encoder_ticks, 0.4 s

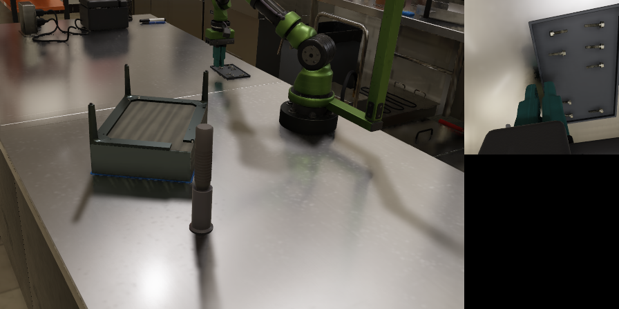R joints 60 57 -50 79 23 77 -42, 7 -513 40, 0 0 -100, -100 9 0, 8. Camera 977 1098 604, -49 -75 -44, -85 52 5
2733,2694,1483,2942,2308,2921,1572,8

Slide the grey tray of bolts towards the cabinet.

2736,2697,1480,2938,2310,2928,1567,9
